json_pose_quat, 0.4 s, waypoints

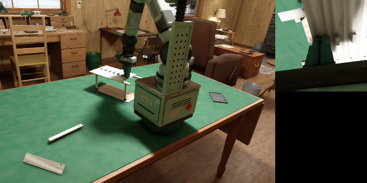R 351 -11 910, 0 0 -100, 94 33 0, 7. Camera -661 738 1392, 69 -58 -42, -61 -79 8
{"arm": {"position": [0.351, -0.011, 0.910], "rotation": [0.001, -0.579, -0.815, -0.002], "gripper": 0.007}}

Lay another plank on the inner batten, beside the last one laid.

{"arm": {"position": [0.351, -0.010, 0.908], "rotation": [-0.001, -0.579, -0.815, 0.002], "gripper": 0.021}}
